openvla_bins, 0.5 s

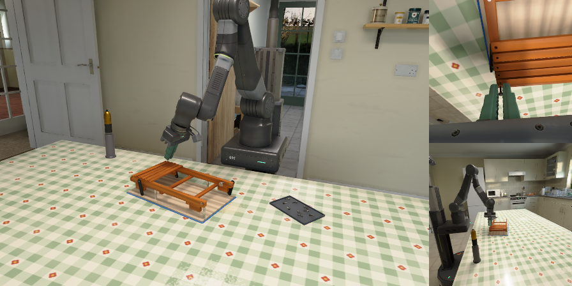R -172 47 1157, -36 79 50, -55 25 -80, 6. Base. Camera 504, 3 -95 -31

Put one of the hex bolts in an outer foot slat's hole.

129 131 129 128 128 128 0 128 128 128
